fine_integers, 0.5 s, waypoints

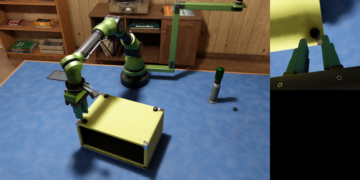R 512 -136 194, 0 0 -100, 97 -26 0, 27. Camera 1140 166 814, -78 -11 -61, -13 99 -1
51211,-13642,19388,-24923,-19106,-11,2669

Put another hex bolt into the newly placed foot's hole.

50922,-13945,19790,-24822,-19217,-9,2669
